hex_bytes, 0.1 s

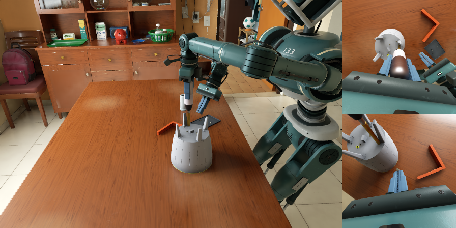R 121 561 1047, -44 81 -38, -64 1 77, 2. L 62 423 937, 0 100 0, 35 0 94, 36. Base. Camera 716, -1 48 88, 100 3 0

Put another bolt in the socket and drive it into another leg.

86F7BE8168A78ED74FFF8800800800800800800FEF800800800
